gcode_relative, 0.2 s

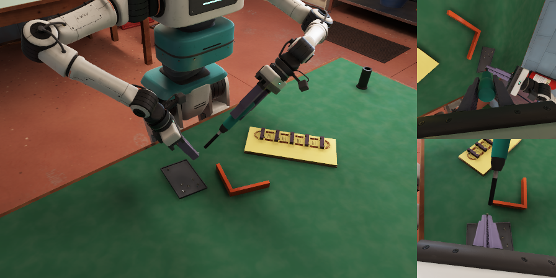R 360 -255 76, 18 49 -85, 94 -34 0, 2. L 411 -124 200, -24 -66 -71, 26 -75 61, 35. Base. Camera 1063 -785 854, -59 50 -63, 63 77 1

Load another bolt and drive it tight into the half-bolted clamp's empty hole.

T1 G91 G1 X0.0 Y0.0 Z0.0 A0.0 B0.0 C0.0 S3.3
T2 G91 G1 X0.0 Y0.0 Z0.0 A0.0 B0.0 C0.0 S24.2
